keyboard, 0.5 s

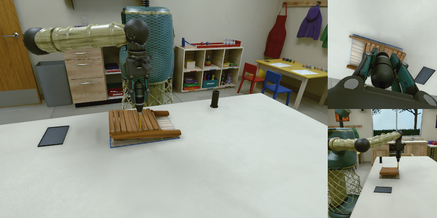R -90 299 709, 0 100 0, -97 0 -26, 35. Base. Camera 517, 1 45 89, 100 -2 0

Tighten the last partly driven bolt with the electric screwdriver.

> d13 r3 w4 x10
